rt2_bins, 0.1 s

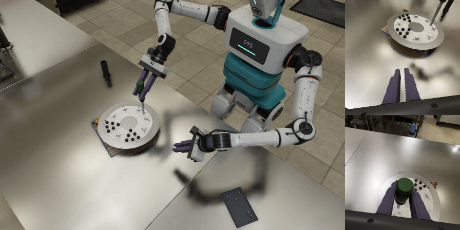R 629 -180 244, 71 10 -70, 13 -99 0, 30. L 619 74 108, 23 -66 -72, -82 -53 22, 11. Base. Camera 1029 515 1025, -43 -49 -76, -77 64 1

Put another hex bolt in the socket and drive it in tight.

0 126 113 123 128 128 128 254 127 137 126 131 137 139 233 128 128 128
